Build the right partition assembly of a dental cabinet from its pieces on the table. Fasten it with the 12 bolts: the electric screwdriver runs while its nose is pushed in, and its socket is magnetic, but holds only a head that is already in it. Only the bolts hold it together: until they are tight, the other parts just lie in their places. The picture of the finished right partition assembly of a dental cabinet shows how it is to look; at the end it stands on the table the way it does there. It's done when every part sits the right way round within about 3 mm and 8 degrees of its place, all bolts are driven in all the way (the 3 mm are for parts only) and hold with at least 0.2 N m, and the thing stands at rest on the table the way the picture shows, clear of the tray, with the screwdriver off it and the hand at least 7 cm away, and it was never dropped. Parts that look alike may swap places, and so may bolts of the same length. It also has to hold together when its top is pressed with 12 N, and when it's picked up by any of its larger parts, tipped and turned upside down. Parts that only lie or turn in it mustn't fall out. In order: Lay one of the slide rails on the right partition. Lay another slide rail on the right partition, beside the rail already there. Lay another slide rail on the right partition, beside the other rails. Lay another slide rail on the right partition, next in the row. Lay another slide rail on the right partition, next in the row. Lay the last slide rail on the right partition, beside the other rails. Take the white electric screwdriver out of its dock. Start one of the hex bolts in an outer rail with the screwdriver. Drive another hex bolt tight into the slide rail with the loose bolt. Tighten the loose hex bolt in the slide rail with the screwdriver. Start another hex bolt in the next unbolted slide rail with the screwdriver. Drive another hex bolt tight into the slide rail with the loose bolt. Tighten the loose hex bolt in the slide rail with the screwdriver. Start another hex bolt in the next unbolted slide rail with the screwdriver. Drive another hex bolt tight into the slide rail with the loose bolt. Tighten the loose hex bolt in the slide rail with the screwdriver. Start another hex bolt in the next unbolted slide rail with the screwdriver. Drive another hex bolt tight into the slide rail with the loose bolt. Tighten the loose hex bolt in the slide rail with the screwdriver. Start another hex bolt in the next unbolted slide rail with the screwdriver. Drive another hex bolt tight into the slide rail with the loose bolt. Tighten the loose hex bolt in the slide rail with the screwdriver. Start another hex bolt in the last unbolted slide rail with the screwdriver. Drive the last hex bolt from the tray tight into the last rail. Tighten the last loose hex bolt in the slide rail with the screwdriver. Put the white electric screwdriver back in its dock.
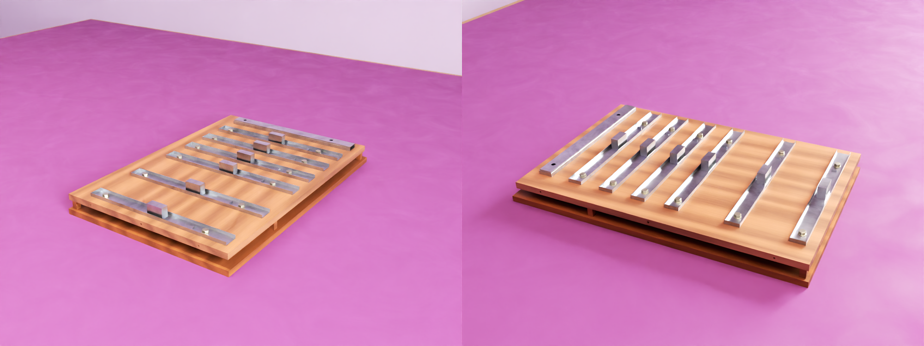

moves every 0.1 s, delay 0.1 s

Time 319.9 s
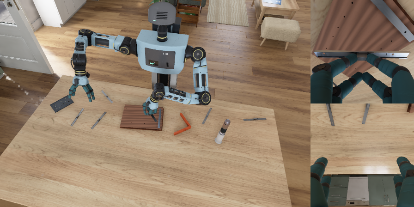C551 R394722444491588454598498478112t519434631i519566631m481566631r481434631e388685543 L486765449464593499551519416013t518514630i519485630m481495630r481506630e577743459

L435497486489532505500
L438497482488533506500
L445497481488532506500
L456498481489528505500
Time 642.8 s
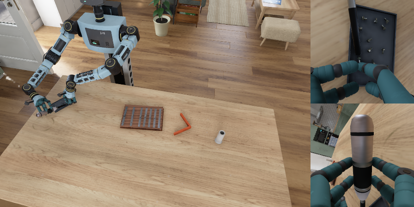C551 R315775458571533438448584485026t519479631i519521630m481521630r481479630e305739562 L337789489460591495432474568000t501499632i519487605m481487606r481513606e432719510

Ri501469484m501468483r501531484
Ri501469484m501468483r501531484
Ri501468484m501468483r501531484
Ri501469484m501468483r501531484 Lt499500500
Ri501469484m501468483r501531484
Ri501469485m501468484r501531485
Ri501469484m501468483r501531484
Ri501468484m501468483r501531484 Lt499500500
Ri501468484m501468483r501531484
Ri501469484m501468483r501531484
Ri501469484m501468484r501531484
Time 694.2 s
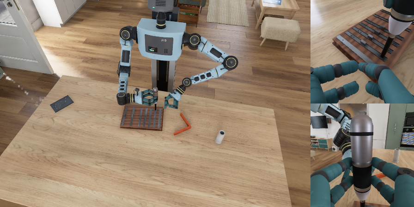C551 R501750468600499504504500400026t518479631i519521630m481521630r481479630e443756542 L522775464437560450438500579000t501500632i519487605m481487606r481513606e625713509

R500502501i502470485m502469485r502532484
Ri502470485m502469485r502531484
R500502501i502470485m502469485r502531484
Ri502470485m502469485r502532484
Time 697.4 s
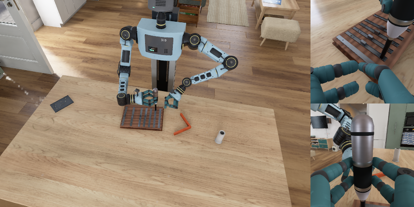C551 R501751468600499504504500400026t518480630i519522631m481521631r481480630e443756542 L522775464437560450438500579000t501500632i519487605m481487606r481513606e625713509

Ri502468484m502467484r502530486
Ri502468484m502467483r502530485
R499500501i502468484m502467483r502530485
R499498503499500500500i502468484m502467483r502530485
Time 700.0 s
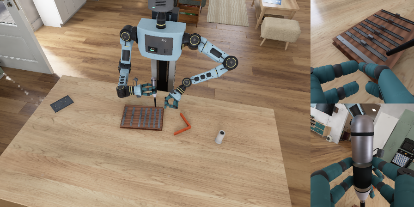C551 R499747485600495505503458409026t518479630i519521630m481521630r481479630e442761558 L521775464437560450438500579000t501500632i519487605m481487606r481513606e625713509

Ri501468484m501468484r501531485
Ri501468484m501468484r501531485
Ri501468484m501468484r501531485
Ri501468484m501468484r501531485
Ri501468484m501468484r501531485
Ri501468484m501468484r501531485
Ri501468484m501468484r501531485
Ri501468484m501468484r501531485
Ri501468484m501468484r501531485
Ri501468484m501468484r501531485
Ri501468484m501468484r501531485
Ri501468484m501468484r501531485
Ri501468484m501468484r501531485
Ri501468484m501468484r501531485
Ri501468484m501468484r501531485
Ri501468484m501468484r501531485
Ri501468484m501468484r501531485
Ri501468484m501468484r501531485
Ri501468484m501468484r501531485
Ri501468484m501468484r501531485
Rt500520493i501468484m501468484r501531485
Ri501468484m501468484r501531485
Ri501468484m501468484r501531485
Rt500520492i501468484m501468484r501531485
Ri501468484m501468484r501531485
Ri501469484m501468484r501531485
Ri501469484m501468484r501531485
Ri501469484m501468484r501531485
Ri501469484m501468484r501531485
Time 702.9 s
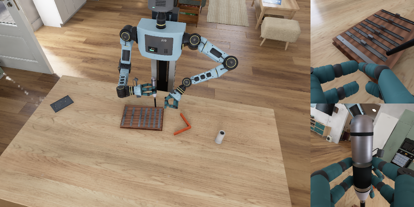C551 R499747485600495505503458409026t518479631i519521630m481521630r481479630e442761558 L521775464437560450438500579000t501500632i519487605m481487606r481513606e625713509

Ri501469484m501468484r501531485
Ri501469484m501468484r501531485
Ri501469484m501468484r501531485
Ri501469484m501468484r501531485
Ri501469484m501468484r501531485
Ri501469484m501468484r501531485
Ri501469484m501468484r501531485
Ri501469484m501468484r501531485
Ri501469484m501468484r501531485
Ri501469484m501468484r501531485
Ri501469484m501468484r501531485
Ri501469484m501468484r501531485
Ri501469484m501468484r501531485
Ri501469484m501468484r501531485
Ri501469484m501468484r501531485
Ri501469484m501468484r501531485
Ri501469484m501468484r501531485
Ri501469484m501468484r501531485
Ri501469484m501468484r501531485
Ri501469484m501468484r501531485
Ri501469484m501468484r501531485
Ri501469484m501468484r501531485
Ri501469484m501468484r501531485
Ri501469484m501468484r501531485
Ri501469484m501468484r501531485
Ri501469484m501468484r501531485
Ri501469484m501468483r501531485
Ri501469484m501468483r501531485
Ri501469484m501468484r501531485
Ri501469484m501468484r501531485
Ri501469484m501468484r501531485
Ri501469484m501468484r501531485
Ri501469484m501468484r501531485
Ri501469484m501468484r501531485
Ri501469484m501468484r501531485
Ri501469484m501468484r501531485
Ri501469484m501468484r501531485
Ri501469484m501468484r501531485
Ri501469484m501468484r501531485
Ri501469484m501468484r501531485
Ri501469484m501468484r501531485
Ri501469484m501468484r501531485
Ri501469484m501468484r501531485
Ri501469484m501468484r501531485
Ri501469484m501468484r501531485
Ri501469484m501468484r501531485
Ri501469484m501468484r501531485
Ri501469484m501468484r501531485
Ri501469484m501468484r501531485
Ri501469484m501468484r501531485
Ri501469484m501468484r501531485
Ri501469484m501468484r501531485
Ri501469484m501468484r501531485
Ri501469484m501468484r501531485
R499497501501501500500i501469484m501468484r501531485 L500497501
R497493499503503499500i501469484m501468484r501531485 L500494501
R493490495509507498500i501469484m501468484r501531485 L497491502501500500500
R486489491516512497500i501469484m501468484r501531485e502505512 L492490504502500499500
R477491487523518495500i501469484m501468484r501531485 L483493508505499497500e489503484
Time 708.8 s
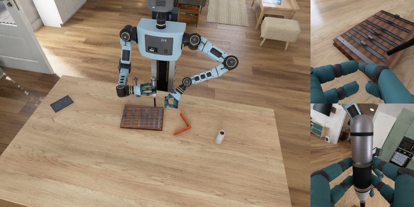C551 R498746484600494502499461408026t518479631i519521630m481521630r481479630e442761558 L521773464437560451438500579000t501500632i519487605m481487606r481513606e626713509

R468492485527521494500i501469484m501468484r501531485 L470496514508499496500
R459495485529523494500i501469484m501468484r501531485 L459499519511499495500
R451498486531524494500i501469484m501468484r501531485 L451501524512499494500
R444501488531525493500i501469484m501468484r501531485 L446502526512500494500e448524460
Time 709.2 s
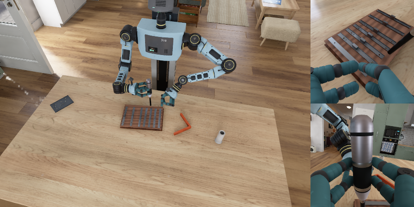C551 R489743479597492478477490403026t518479631i519521630m481521630r481479630e442762565 L513772468440566455437496578000t501500632i519487605m481487606r481513606e620716503

R440504490530524493500i501469484m501468484r501531485 L444502527511500494500
R438506493529524494500i501469484m501468484r501531485 L444503527510500495500
R438508494528523494500i501469485m501468484r501531485 L444503527510499495500
R438511496527522495500i501469485m501468484r501531485 L444503527509499495500e434527486
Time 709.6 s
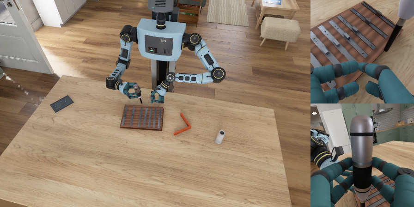C551 R469745474587499450452525416026t518479631i519521630m481521630r481479630e438762575 L495774476444575464437490577000t501500632i519487605m481487606r481513606e602724490

R438513497527522495500i501469484m501468484r501531485 L444503526509499495500
R438515499527521495500i501469484m501468484r501531485 L445504526510499496500
R438517500527521495500i501469485m501468484r501531485 L445505526510499496500e435513499
R440519502527522495500i501469485m501468484r501531485 L445506526510499496500
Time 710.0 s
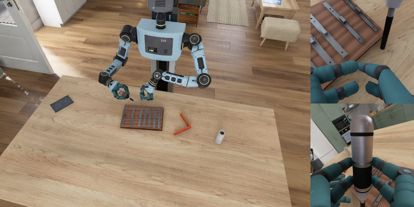C551 R448750472572513432436551442026t518479631i519521630m481521630r481479630e431759581 L477775485449582472435485574000t501500632i519487605m481487606r481513606e579732486

R441522503527522495500i501469485m501468484r501531485e483491510 L445507525510500496500
R443524504528523495500i501469485m501468484r501531485 L446508525511500495500
R445525505528523495500i501469485m501468484r501531485 L448509525511499495500e440500515
R452523506527522496500i501469485m501468484r501531485 L453509523511499495500
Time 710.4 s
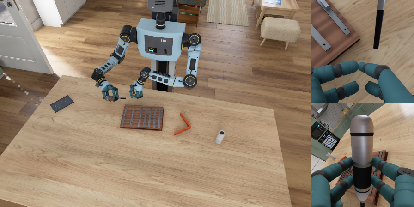C551 R428758472556532423430568478026t518479631i519521630m481521630r481479630e425756585 L458778493455587482433480572000t501500632i519487605m481487606r481513606e558735488

R462520507523518496500m501468484r501531485 L461508519511499496500
R474515506516513498500m501468484r501531485 L474506513509499497500
R487508504509508499500m501468484r501531485 L486504507
Rm501468484r501531485
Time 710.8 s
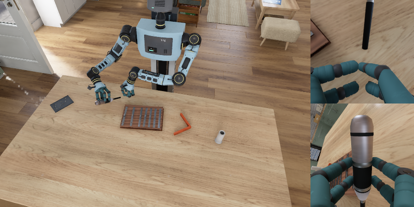C551 R413766474541550424433573512026t518479631i519521630m481521630r481479630e420753586 L444782500461592493431476568000t501500632i519487605m481487606r481513606e542735494

R500499501m501468484r501531485
Rm501468484r501531485
Rm501468484r501531485
Rm501468484r501531485
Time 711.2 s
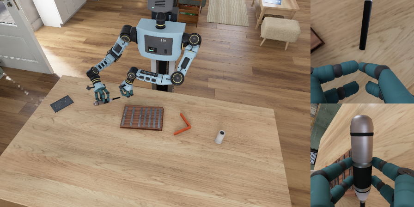C551 R411767474539553425434573517026t518479631i519521630m481521630r481479630e419752586 L442782501461592494431475568000t501500632i519487605m481487606r481513606e540735495

Rm501468484r501531485
Rm501468484r501531485 B501497500
Rm501468484r501531485 B503490500
Rm501468484r501531485 B505482500
Rm501468484r501531485 B507475500
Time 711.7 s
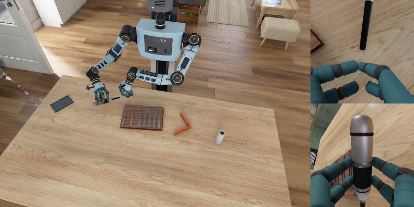C551 R410767474539553425433573517026t518479631i519521630m481521630r481479630e417752586 L441782501460592494431474568000t501500632i519487605m481487606r481513606e538735495

Rm501468484r501531485 B510468500
Rm501468484r501531485 B512462500
Rm501468484r501531485 B513457500
Rm501468484r501531485 B514452500
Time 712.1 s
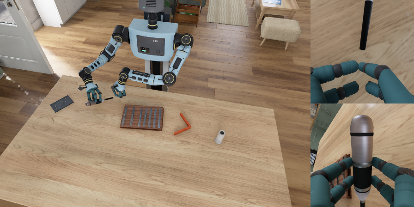C551 R396767473539553425434573517026t518479631i519521630m481521630r481479630e403752585 L426782500461592494431474568000t501500632i519487605m481487606r481513606e524735494

Rm501468484r501531485 L501499501 B516447500
Rm501468484r501531485 B517443500
Rm501468484r501531485 B518441499
Rm501468484r501531485 B518439499
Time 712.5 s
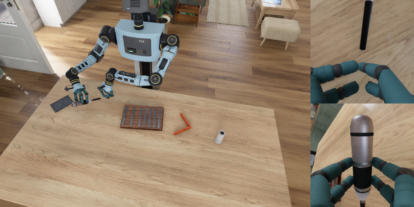C551 R371767472539553425434573517026t518479631i519521630m481521630r481479630e379752584 L402782498461592494431474568000t501500632i519487605m481487606r481513606e500735492

Rm501468484r501531485 B518438500
Rm501468484r501531485 B518439500
Rm501468484r501531485 B518440500
Rm501468484r501531485 B517442500
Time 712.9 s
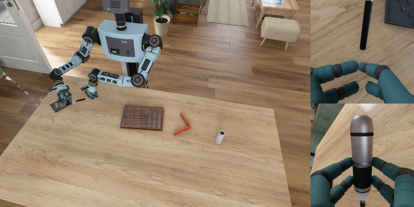C551 R343767470539553425434573517026t518479631i519521630m481521630r481479630e351752582 L374782497461592494431475568000t501500632i519487605m481487606r481513606e472735491

Rm501468484r501531485 B516445500
Rm501468484r501531485 B515449500
Rm501468484r501531485 B514453500
Rm501468484r501531485 B513459500
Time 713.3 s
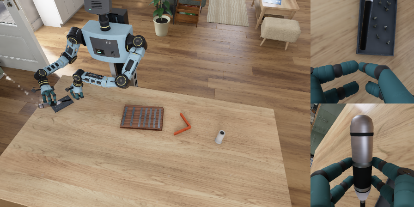C551 R317767469539553425434573517026t518479631i519521630m481521630r481479630e325752581 L348782496461592494431475568000t501500632i519487605m481487606r481513606e446735489

Rm501468484r501531485 B511465500
Rm501468484r501531485 B509471500
Rm501468484r501531485 B506478500
Rm501468484r501531485 B504486500
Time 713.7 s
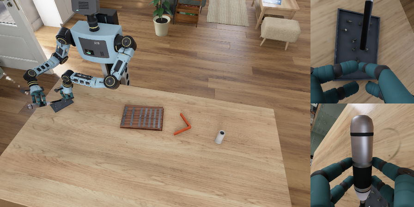C551 R300767468539553425434573517026t518479631i519521630m481521630r481479630e309752580 L331783494461592494431475568000t501500632i519487605m481487606r481513606e430735488

Rm501468484r501531485 B502493500
Rm501468484r501531485
Rm501468484r501531485
Rm501468484r501531485
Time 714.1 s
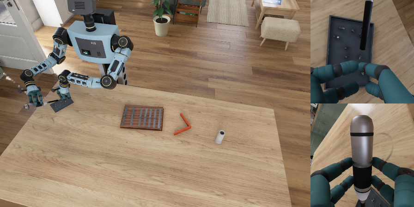C551 R297767468539553425434573517026t518479631i519521630m481521630r481479630e305752580 L327782494461592494431475568000t501500632i519487605m481487606r481513606e426735488

Rr501531485
hold
hold
hold
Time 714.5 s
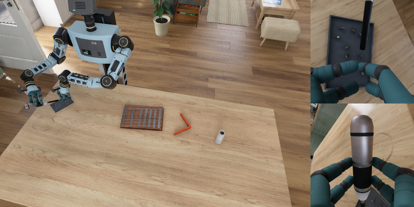C551 R296767468539553425434573517026t518479631i519521630m481521630r481479630e305752580 L327782494461592494431475568000t501500632i519487605m481487606r481513606e425735488

hold
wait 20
R502500503498499500500 L501503503
R503502506495498499500 L501509506
R504506509493496499500 L501514507
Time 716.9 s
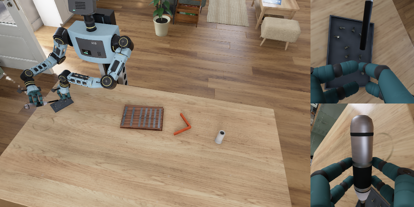C551 R297767468539553425434573517026t518479631i519521630m481521630r481479630e305752580 L328783494461592494431475568000t501500632i519487605m481487606r481513606e425735488

R505508510492496499500 L501514506
R504509509493497499500 L501512503
R503509506 L501509502
R503508503 L501507501
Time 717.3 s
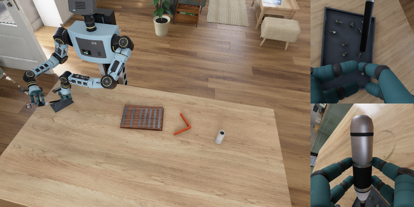C551 R298770470543546422434575508026t518479631i519521630m481521630r481479630e309754582 L327787496461592494431475568000t501500632i519487605m481487606r481513606e425737490

R503507502 L501505501
R502505502 L501504501
R501503501 L501504501t500499500
R501502501 L502501501
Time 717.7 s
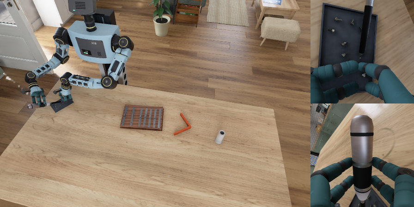C551 R298773471543544422434575506026t518479631i519521630m481521630r481479630e310754583 L327789496461592494431474568000t501500632i519487605m481487606r481513606e425737490

hold
hold
Ri500468484 Lt499500500
hold
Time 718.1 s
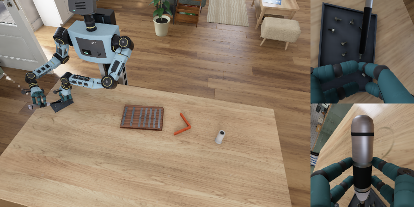C551 R298773471543545422435575507026t518479631i519521630m481521630r481479630e310755583 L327789496460592494431474568000t502499632i519487605m481487606r481513606e425737490

hold
hold
Lt499500500
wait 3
Lt499501500
hold
hold
R501499500 Lt498502499
R500499499
R500499498 L501502500
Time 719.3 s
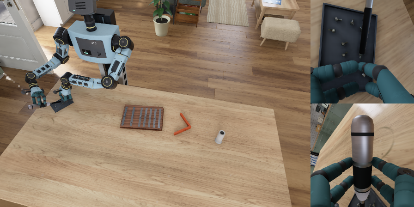C551 R298773471543545422435575507026t518479631i519521630m481521630r481479630e310755583 L328789496460592494431474568000t501500633i519487605m481487606r481513606e426737490

R500499497 Lt499501500
L501502501
Lt498500500
hold
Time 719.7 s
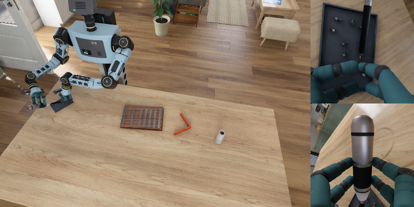C551 R298774470544545422435575507026t518479631i519521630m481521630r481479630e310755582 L328789496460592494431474568000t501500632i519487605m481487606r481513606e425737490

hold
L502503500
hold
hold
Lt499501499
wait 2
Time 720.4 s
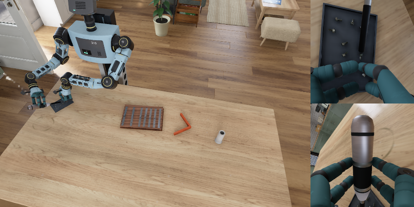C551 R298774470544545422435575507026t518479631i519521630m481521630r481479630e310755582 L328789496460591494431474568000t501500632i519487605m481487606r481513606e426738490

hold
Lt499500499
Lt499499499
hold
R502499501
R503499502
R504499502
R503499502 Lt498498499
